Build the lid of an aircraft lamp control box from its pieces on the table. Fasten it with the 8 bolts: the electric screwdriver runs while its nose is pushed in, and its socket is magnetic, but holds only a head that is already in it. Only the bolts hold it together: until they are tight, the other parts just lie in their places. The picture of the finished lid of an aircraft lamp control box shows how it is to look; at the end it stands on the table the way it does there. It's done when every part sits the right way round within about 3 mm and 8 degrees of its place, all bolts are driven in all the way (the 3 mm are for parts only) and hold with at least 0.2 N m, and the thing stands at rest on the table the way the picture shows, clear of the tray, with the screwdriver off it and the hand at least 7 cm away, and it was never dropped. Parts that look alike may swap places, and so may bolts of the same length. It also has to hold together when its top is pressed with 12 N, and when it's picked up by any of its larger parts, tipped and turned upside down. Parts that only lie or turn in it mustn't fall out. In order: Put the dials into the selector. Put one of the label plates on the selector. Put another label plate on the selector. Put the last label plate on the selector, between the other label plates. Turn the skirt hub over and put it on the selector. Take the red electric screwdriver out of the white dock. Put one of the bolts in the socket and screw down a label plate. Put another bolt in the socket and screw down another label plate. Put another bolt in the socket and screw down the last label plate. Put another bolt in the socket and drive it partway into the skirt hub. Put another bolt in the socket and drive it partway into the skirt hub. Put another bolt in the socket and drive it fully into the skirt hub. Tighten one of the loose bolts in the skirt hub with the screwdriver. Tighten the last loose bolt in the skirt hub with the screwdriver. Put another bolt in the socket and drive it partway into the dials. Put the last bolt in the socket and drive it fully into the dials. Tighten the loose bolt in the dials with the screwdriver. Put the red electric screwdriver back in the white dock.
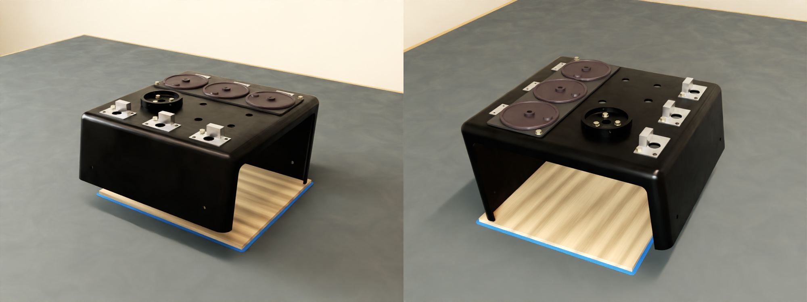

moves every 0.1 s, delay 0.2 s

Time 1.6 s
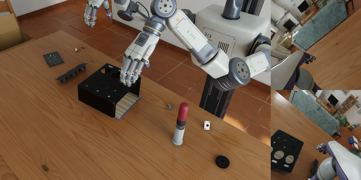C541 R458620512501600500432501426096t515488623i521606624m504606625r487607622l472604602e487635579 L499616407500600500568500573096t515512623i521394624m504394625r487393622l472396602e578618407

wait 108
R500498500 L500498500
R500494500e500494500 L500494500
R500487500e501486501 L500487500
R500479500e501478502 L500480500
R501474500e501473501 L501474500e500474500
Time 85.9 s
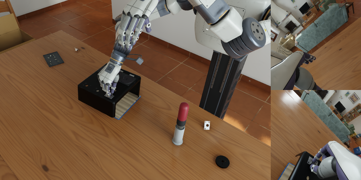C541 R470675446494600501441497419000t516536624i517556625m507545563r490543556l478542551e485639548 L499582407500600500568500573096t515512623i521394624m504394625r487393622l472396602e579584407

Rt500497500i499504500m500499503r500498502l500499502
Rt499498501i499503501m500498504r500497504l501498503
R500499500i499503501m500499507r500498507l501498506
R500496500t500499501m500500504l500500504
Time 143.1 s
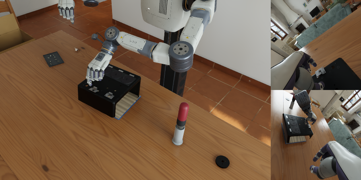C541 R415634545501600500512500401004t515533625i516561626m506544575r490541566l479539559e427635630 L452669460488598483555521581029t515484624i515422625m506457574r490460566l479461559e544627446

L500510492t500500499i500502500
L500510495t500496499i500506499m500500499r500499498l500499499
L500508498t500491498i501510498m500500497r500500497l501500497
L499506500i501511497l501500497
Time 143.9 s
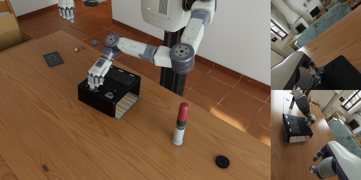C541 R415634545501600500512500401004t515533625i516561626m506544575r490541566l479539559e427635630 L452675456488598482555521581000t516464622i516443622m506457570r490460562l479460556e545629447

Lt500496499i500504499m500500497l500500498
R500500500 Lt500495499i500505499m500500497r500499497l500499498
Lm500500497
Lt500495499i501505499m500499498r500499498l500499499
Lt500494499i501506498m500499498l500499499
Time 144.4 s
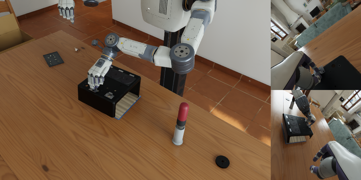C541 R415634545501600500512500401004t515533625i516561626m506544575r490541566l479539559e427635630 L452675456488598482555522581000t516463622i516444623m506457566r490460559l479460553e545629447

Lr500499499
Li501507498m500499499l500499499
Lt501493498r500499499
Lr500499499
Li501508498r500499499
hold
Li501508497
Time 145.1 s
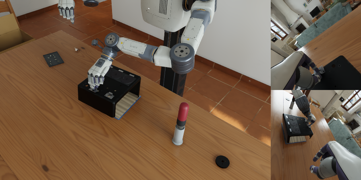C541 R415634545501600500512500401004t515533625i516561626m506544575r490541566l479539559e427635630 L452675456488598482555522581000t516463623i516445624m506455563r490458556l478458551e545629447

Lt500492498
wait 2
L500500499
L500497499
L500488499
L499478500t501492497i501509497
L499474500
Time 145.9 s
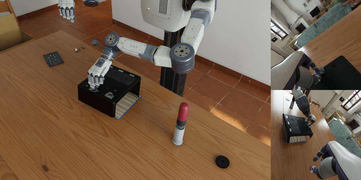C541 R415634545501600500512500401004t515533625i516561626m506544575r490541566l479539559e427635630 L452674456488598482555521581000t515463624i516445624m506455563r490457556l478458551e545629446

L500477501e498487496
L500486500
L500494500
hold
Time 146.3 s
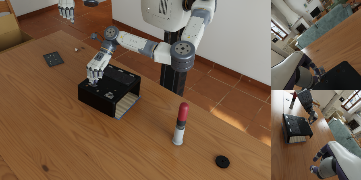C541 R415634545501600500512500401004t515533625i516561626m506544575r490541566l479539559e427635630 L452665456488598482555522581000t515463623i516445624m506455563r490457556l478458551e545625445

hold
Lt502491497
hold
hold
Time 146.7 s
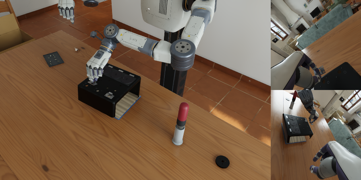C541 R415634545501600500512500401004t515533625i516561626m506544575r490541566l479539559e426635630 L452664456488598482555521581000t515463623i516445624m506455563r490457556l478458551e545624445

hold
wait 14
Lt502491498
hold
hold
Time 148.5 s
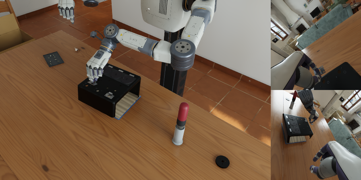C541 R415634545501600500512500401004t515533625i516561626m506544575r490541566l479539559e426635630 L452664456488598482555521581000t515463623i516445624m506455563r490457556l478458551e545624445

hold
Li502509497
hold
Lt501490497
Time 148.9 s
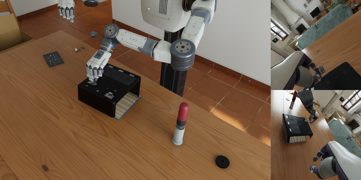C541 R415634545501600500512500401004t515533625i516561626m506544575r490541566l479539559e426635630 L452664456488598482555521581000t516463624i516445624m506455563r490457556l478458551e545624445

Li501510497
Lt500493497i500505498
hold
Lt500493498i501506498
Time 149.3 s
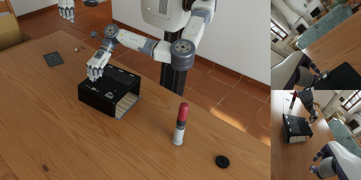C541 R415634545501600500512500401004t515533625i516561626m506544575r490541566l479539559e426635630 L452664456488598482555521581000t516460623i517449624m506455563r490457556l478458551e545624445

hold
hold
Lt500492497
Li501507497
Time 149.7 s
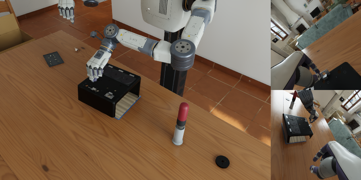C541 R415634545501600500512500401004t515533625i516561626m506544575r490541566l479539559e426635630 L452664456488598482555521581000t516460623i517449624m506455563r490457556l478458551e545624445

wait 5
L501500499503500499500
L500500500500500500500
hold
hold
hold
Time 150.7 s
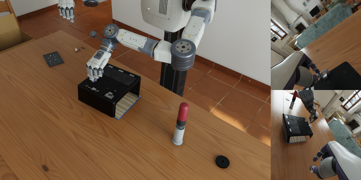C541 R415634545501600500512500401004t515533625i516561626m506544575r490541566l479539559e426635630 L452664456488598483555520581000t515459623i517449624m506455563r490457556l478458551e545624445

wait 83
L500500500501500500500i501506498
L500501498503500500500t500497499i500502499m500500502r500501502l500501501
L500501495507499500500t500504501i499494501m500501507r500501504l501501503
L501503491513499500500t500508501i499490501m500501507r500502508l501502508
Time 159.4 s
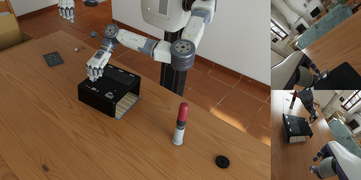C541 R415634545501600500512500401004t515533625i516561626m506544575r490541566l479539559e426635630 L452664456488598483555521581000t515459623i517449624m506455563r490457556l478458551e545624445

L501505488519499500500t500508501i499491501l500501505
L501507485525498500500m500500502
L501507483528498501500m500500502r500500502l500500502
L501508483528498501500m500500502r500500502l501501503
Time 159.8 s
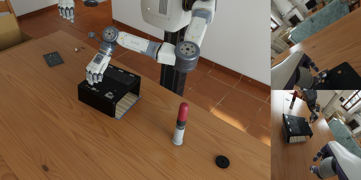C541 R415634545501600500512500401004t515533625i516561626m506544575r490541566l479539559e426635630 L452666453488599503553503584004t515467624i516440625m506456570r490460564l478460557e548625444

L501508484526498501500m500500502
L501509489521499501500m500500502e506505500
L500509493515499501500
L499509498509499500500m500500502
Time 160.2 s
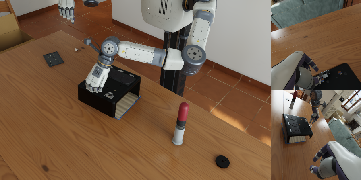C541 R415634545501600500512500401004t515533625i516561626m506544575r490541566l479539559e426635630 L452668448487591540551472581006t515468624i516438625m506456572r490460566l479461560e554628443

L499509502
L499508504
L499507505
L499505504
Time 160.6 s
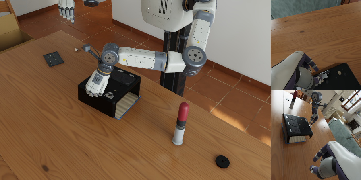C541 R415634545501600500512500401004t515533625i516561626m506544575r490541566l479539559e427635630 L452672448486586550550463578006t515468624i516438625m506456574r490460566l479461560e554630444

L499503502
hold
Lt500495500i500504500
hold
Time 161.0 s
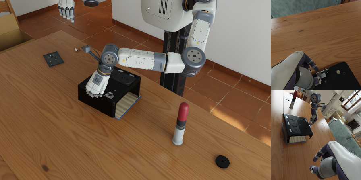C541 R415634545501600500512500401004t515533625i516561626m506544575r490541566l479539559e427635630 L451674450486586549550463578006t515468624i516438625m506456574r490460566l479461560e554631444

Li500504500
Lt500497499i500503499m500501499l500500499
Lt500493498i501507498m500501497r500500498l500500498
Lt501490497i502510497r500500497l500500497
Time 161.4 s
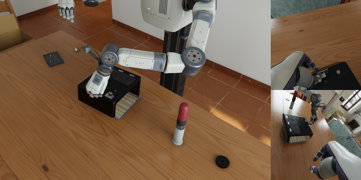C541 R415634545501600500512500401004t515533625i516561626m506544575r490541566l479539559e427635630 L451674450486586549550463578000t515463624i516442625m506456574r490460566l479461560e554631444

Lt501495499i501505499m500500497l501500497
Lt501493498i501506498m500500497r500500497
Lm500500497r500500497l501499497
Lt500492497i501507497m500500497
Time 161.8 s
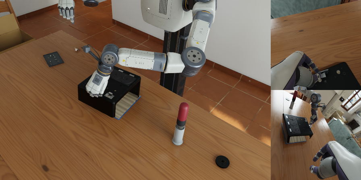C541 R415634545501600500512500401004t515533625i516561626m506544575r490541566l479539559e427635630 L451674450486586549550463578000t516459623i517447624m506457571r490460563l479461557e554631444

Lm500500497r500500497l500500498
Li501507497m500500497l500500498
Lm500500497r500499497l500500498
Lt501493498m500500497l500499498
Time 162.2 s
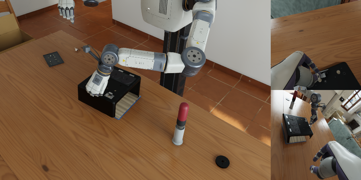C541 R415634545501600500512500401004t515533625i516561626m506544575r490541566l479539559e427635630 L451674450486586549550463578000t515458623i517447624m507457567r491460560l479461554e554631444

hold
Lm500499498r499499499l500499499
hold
Lm500499499r499499499l500499499
Lr500499499
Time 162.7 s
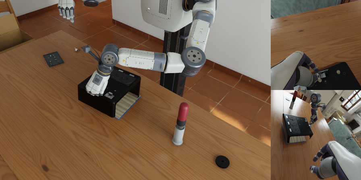C541 R415634545501600500512500401004t515533625i516561626m506544575r490541566l479539559e427635630 L451674450486586549550463578000t515459623i517447624m507455563r490458557l479459551e554631444

L500499500
L500497500r500499499
L500489500
L500480500
L500475500
L500476500
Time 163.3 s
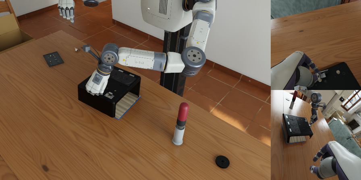C541 R415634545501600500512500401004t515533625i516561626m506544575r490541566l479539559e427635630 L451672450486586549550463578000t515459623i517447624m507455563r490457556l478459551e554631444

L500483500
hold
Lt502492497
hold
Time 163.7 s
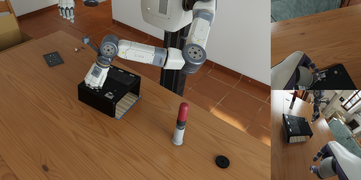C541 R415634545501600500512500401004t515533625i516561626m506544575r490541566l479539559e427635630 L451663450486586549550463578000t515459623i517447624m507455563r490457556l478459551e553627443

hold
hold
hold
hold
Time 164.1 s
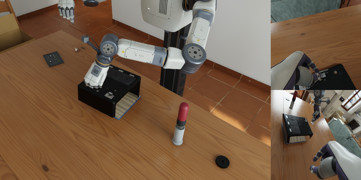C541 R415634545501600500512500401004t515533625i516561626m506544575r490541566l479539559e427635630 L451663449486586549550463578000t516458623i517447624m507455563r490457556l478459551e553627443

hold
hold
hold
hold
hold
hold
hold
hold
Lt501493497
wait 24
R500500499t500496500i499504500 L500499500501500500500
R503500495499501499500 L501498502502498499500
R506500489498501499500i499503500 L502496503504496497500
R512500479496502498500 L503492506508493495500
R516499470494503497500 L504489507511490492500
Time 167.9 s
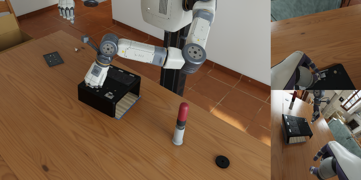C541 R415634543501600499512499401009t515530625i515564626m507544575r490541566l479539559e426635629 L452662450486585551549461578000t516459623i517447624m507455563r490457556l478459551e553627443

R521499462492504496500 L506486510514486490500e491490500
R524499457491505495500 L507484511516484488500
R527499454491505494500 L507482512518483488500
R527498453491505494500 L507482512518484488500
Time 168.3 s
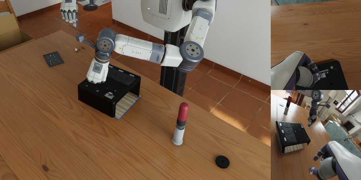C541 R423634530506599491507490401009t515529625i515564626m507544575r490541566l479539559e425638622 L454657454486577562531444577000t516459623i517447624m507455563r490457556l478459551e550625443

R526499454490505495500e504520462 L508482511517484488500
R525499453490506495500 L508483512517484488500t501493498
R524499454490506495500 L508485511516485489500
R524499453490505495500 L507487510514487490500e499494499
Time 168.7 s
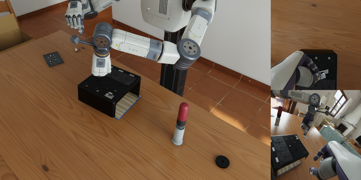C541 R434633510512597478499478403010t515529625i515564626m507544575r490541566l479539559e425645607 L457649459482563576502423564000t516458623i517447624m507455563r490457556l478459551e546622444

R525499454490505495500 L505491507510491493500
R525499454491505495500 L503494504506495496500e502491497
R523499459492505496500 L501497502503498498500
R520499465492504496500
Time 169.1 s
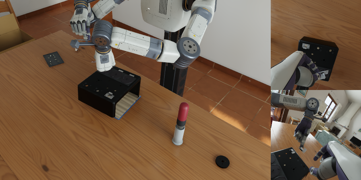C541 R444632491517592464489465407010t515529625i515564626m507544575r490541566l479539559e429652592 L459644463475551582483414549000t516459623i517447624m507455563r490457556l478459551e546621444

R514500475494503497500
R509501484496502498500
R504500492
hold
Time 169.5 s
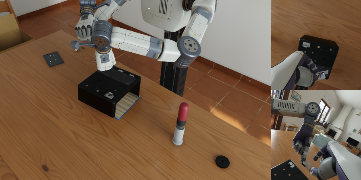C541 R452632477520587455483458411010t515529625i515564626m507544575r490541566l479539559e435657580 L459643464475550583481414547000t516459623i517447624m507455563r490457556l478459551e546619443

hold
hold
Li501507498
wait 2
Lt501492497i501508497
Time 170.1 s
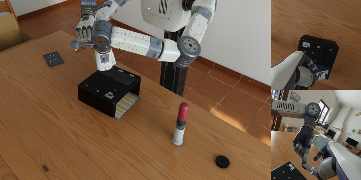C541 R452632476520587454482457411010t515529625i515564626m507544575r490541566l479539559e436658578 L459643464475550583482414547000t516459623i517447624m507455563r490457556l478459551e546619443

hold
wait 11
R501502499500502500500
R502505497501503500500
R504510495502506501500
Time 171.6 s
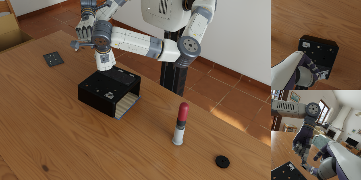C541 R452632476520587454482457412010t515529625i515564626m507544575r490541566l479539559e436658578 L459643464475550583482414547000t515459623i517447624m507455563r490457556l478459551e546619443

R505514492502508501500
R506517491502509501500
R505518491502508501500
R504515493502506501500
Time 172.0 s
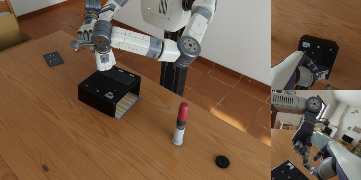C541 R454636473515588454474459413010t515529625i515564626m507544575r490541566l479539559e438660577 L459643464475551583482414547000t515459623i517447624m507455563r490457556l478459551e546619443

R502512494
R501509495
R501507497
R501504498
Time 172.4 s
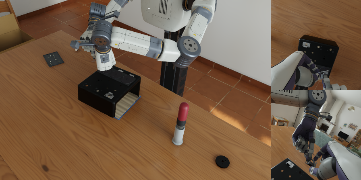C541 R455642471511589455469461414010t515529625i515564626m507544575r490541566l479539559e442662575 L459643464475550583482414547000t515459623i517447624m507455563r490457556l478459551e546619443

R500503499
R500502499
hold
hold
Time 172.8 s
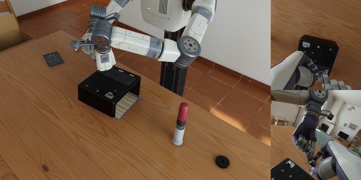C541 R455644470511589455469460414010t515529625i515564626m507544575r490541566l479539559e443663575 L459643464475551583482414547000t516459623i517447624m507455563r490457556l478459551e546619443

Rt500504500i501496500
Rt500506499i501495499m500500499r500500499
Rt500510497i501491497m500500497r500500497l500500498
Rt500501500i500499500m499500500r500499500l500500501
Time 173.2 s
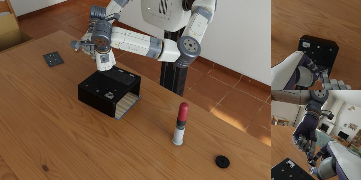C541 R455644470511589455469460414007t515531625i515562626m507544575r490541566l479539559e443663575 L459643464475551583481414547000t516459623i517447624m507455563r490457556l478459551e546619443

Ri500499500m500500501r500500501l500500501
Rt500504499i501495499m500500501r500500501l500500501
Rt501509497i501491497m500500497r500500497l500500497
Rt501512496i502488496r500500497l501500497
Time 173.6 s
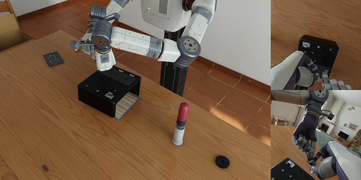C541 R455644470511589455469460414005t515532625i516562626m506544574r490540566l478539560e443663575 L459643464475550583481414547000t516459623i517447624m507455563r490457556l478459551e546619443

Rm500500497r500500497
Rm500500497r500500497l501501498
Rm500500497l501501498
Rm500500497r500500497l500500498
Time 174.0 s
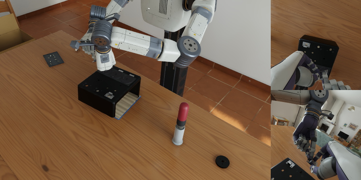C541 R455644470511589455469460414003t515534624i516561626m506544571r490540563l479539557e443663575 L459643464475550583481414547000t516459623i517447624m507455563r490457556l478459551e546619443

Rm500500497r500500497l500500498
Rm500500497l500500498
Rm500500497r500501497l500501498
Rm500500497l500501498
Rt500509497m500500497
Rm500501498r500501499l500501499
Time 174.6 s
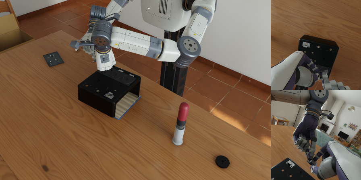C541 R455644470511589455469460414003t515534624i516562626m506544565r490541557l479541552e443663575 L459643464475550583481414547000t516459623i517447624m507455563r490457556l478459551e546619443

Rl500501499
Ri502487496r500502499 Lt500495498i501506498
Lt500498499i500502499
Lt500501500i500499500
Lt500503500i500497500
Rt501509498 Lt500504500i499496500
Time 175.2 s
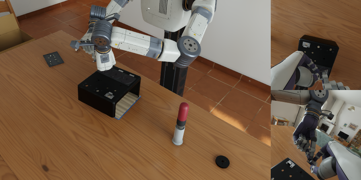C541 R455644470511589455469460414004t515534624i516561626m506545563r490543556l478542551e443663575 L459643464475550583481414547000t516459623i516447625m507455563r490457556l478459551e546619443

Lt500503500
Rr499500500 Lt500502500m500500502r500501501l500501501
Rt501510497 Lt500503501i500498501m500500504r500503503l501503503
L501500499t500503501i500498501m500501504r500502506l500502505
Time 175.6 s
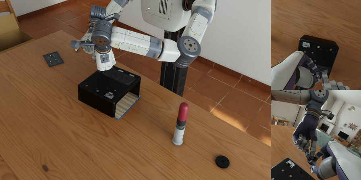C541 R455644470511589455469460414004t515534624i516561626m506545563r490543556l478542551e443663575 L459643464475550583482414547000t515463623i516443625m507455563r490457556l478459551e546619443

L501498496t500503501i500498501m500501507r500501504
L503496492m500500504r500500503
L504491486m499499504r500499504l500499503
L506489481t500501500m499500502e505486494
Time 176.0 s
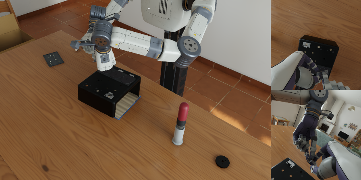C541 R455644470511589455469460414004t515534624i516561626m506545563r490543556l478542551e443663575 L459643463475550583482414547002t515466624i516440626m507456568r490460561l478461555e546619443

L506489481m500500502l501500502e506482493
L505491485m500500502r500501502l501501502
L503494492m500500502r500501501l500500501
Ll500500501
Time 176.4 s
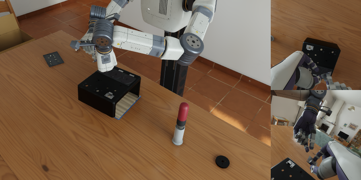C541 R455644470511589455469460414004t515534624i516561626m506545563r490543556l478542551e443664575 L461639456475550583482414547004t515467624i516440626m506456572r490459565l478460558e548614441

hold
hold
hold
hold
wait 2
